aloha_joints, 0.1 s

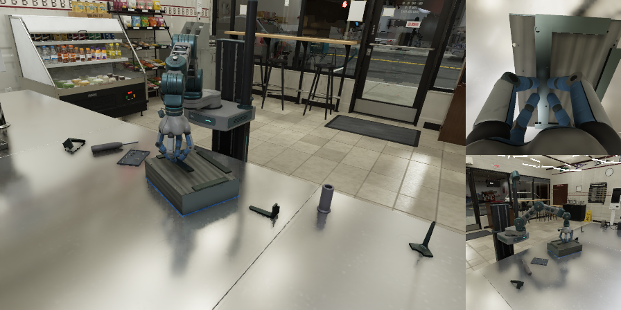R joints -8 -27 43 73 0 64 -84, 616 303 889, 0 0 -100, -49 87 0, 27, tips 0 -23 157, 23 0 156, 0 23 156, -23 0 157. Torso joints 564. Base. Camera 1328 1033 1358, -76 -51 -41, -58 82 5
[-0.146, -0.476, 0.748, 1.270, 0.002, 1.121, -1.470, 0.17, 0.000, -0.023, 0.157, 0.023, 0.000, 0.156, 0.000, 0.023, 0.156, -0.023, 0.000, 0.157, 0.564, 0.000, 0.000, 0.000]

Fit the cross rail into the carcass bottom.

[-0.126, -0.465, 0.743, 1.278, 0.000, 1.120, -1.473, 0.08, 0.000, -0.011, 0.151, 0.004, 0.000, 0.147, 0.000, 0.004, 0.147, -0.004, 0.000, 0.147, 0.564, 0.004, 0.000, 0.006]
